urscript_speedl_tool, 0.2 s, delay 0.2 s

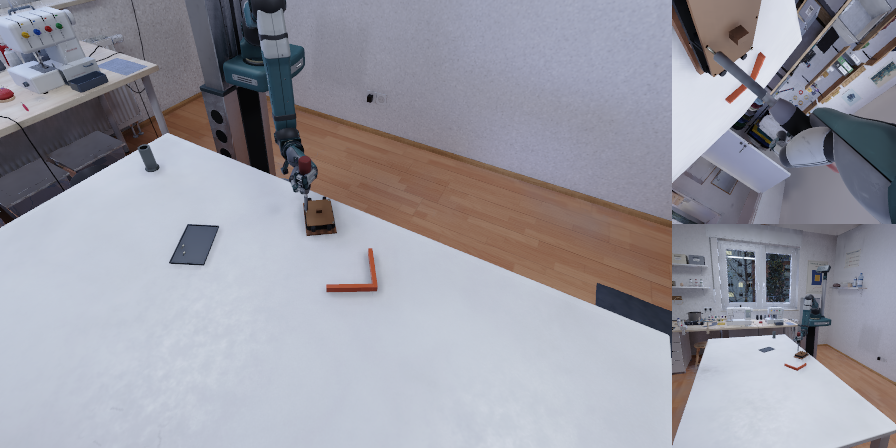R -102 611 737, -34 2 -94, 94 -6 -34, 0, tips 35 65 102, 20 40 65, 5 40 64. Base. Camera 780, 1 71 70, 100 -2 0

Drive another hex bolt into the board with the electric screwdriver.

speedl(in_tool([-0.001, 0.000, -0.002, 0.00, 0.00, 0.00]), a=5)
rq_move(255)
set_thumb([0.000, 0.000, 0.000])
set_index([0.000, 0.000, 0.000])
set_middle([0.000, 0.000, 0.000])
set_base([0.000, 0.000, 0.00])
